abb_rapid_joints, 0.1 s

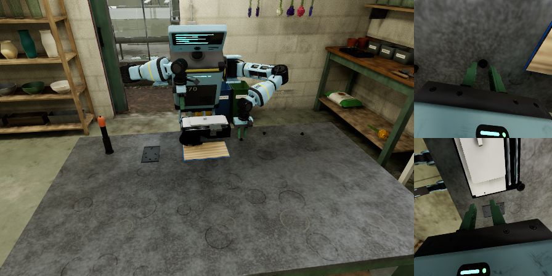R joints 135 28 -84 96 -77 101 -22, 502 -107 1040, 2 1 -100, 100 4 2, 31. L joints 130 51 -120 117 -94 67 66, 447 249 794, 0 0 -100, 2 -100 0, 27. Torso joints 367. Base. Camera 1695 -89 1593, -84 8 -54, 10 100 0
T_ROB_R: MoveAbsJ [134.6,27.8,-83.6,95.9,-76.5,100.8,-22.2], vmax, fine, tool0;
T_ROB_R: g_MoveTo 30.8;
T_ROB_L: MoveAbsJ [130.1,50.7,-120.1,116.6,-94.1,67.2,66.2], vmax, fine, tool0;
T_ROB_L: g_MoveTo 27.5;
Set_torso [366.7];
Set_base [0.0,0.0,0.0];

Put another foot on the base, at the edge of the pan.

T_ROB_L: MoveAbsJ [128.8,50.3,-120.4,116.2,-95.4,66.3,66.8], vmax, fine, tool0;
